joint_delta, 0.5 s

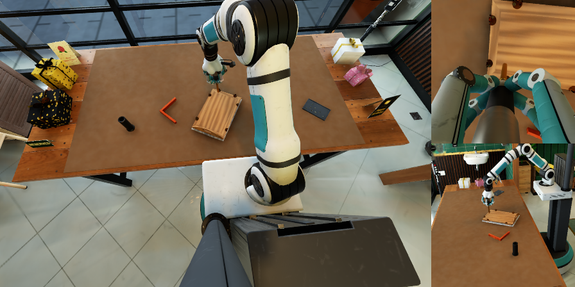R joints -15 37 90 -11 52 -82, 646 117 176, 6 -15 -99, -24 96 -16, 20, tips 0 -22 144, 17 -7 141, 10 12 141, -11 13 142, -19 -7 143. Torso joints 675. Base. Camera 0 182 836, 38 -4 -93, -10 -100 0

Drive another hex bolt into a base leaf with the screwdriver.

R490540451576496507485t499519489i477506484m489484487r512481484l527505480 B500500500
